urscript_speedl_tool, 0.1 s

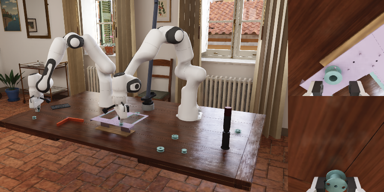R -849 642 1962, 0 100 0, 0 0 -100, 27. L -152 564 1508, -1 100 2, -32 -3 95, 35. Camera 669, 0 27 96, 100 1 0

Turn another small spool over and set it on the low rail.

speedl(in_tool([0.099, 0.054, -0.097, 0.00, 0.00, 0.00]), a=5) # right
rq_move(182) # right
speedl(in_tool([0.072, 0.097, -0.068, -0.78, 0.16, -0.24]), a=5) # left
rq_move(107) # left
